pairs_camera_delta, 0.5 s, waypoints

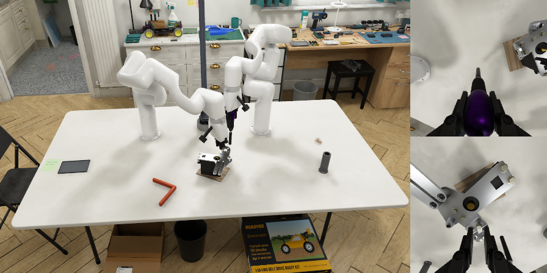R 74 32 1695, 11 75 66, -57 -49 66, 18. L 134 -108 1782, 1 82 58, -73 40 -55, 35. Camera 1938, -2 -82 -58

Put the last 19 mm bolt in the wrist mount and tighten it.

R: position x=-49 y=-12 z=-38 rotation rx=+0.5 ry=+4.1 rz=+0.1 grip=+28 | L: position x=-6 y=-42 z=-51 rotation rx=-0.1 ry=+5.8 rz=+4.2 grip=-35
